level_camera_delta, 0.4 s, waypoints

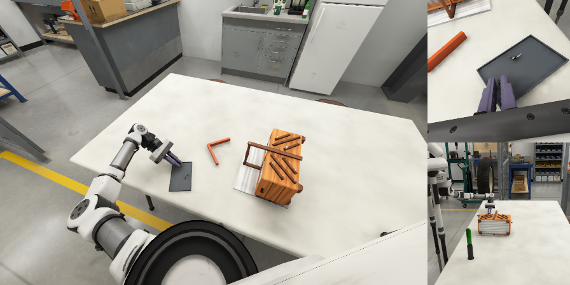R -167 642 425, 73 61 -30, -38 0 -92, 9. Base. Head -16 49. Camera 665, 0 76 65, 100 0 0

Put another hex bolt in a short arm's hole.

R503506499500500500501 B500500500 E500500
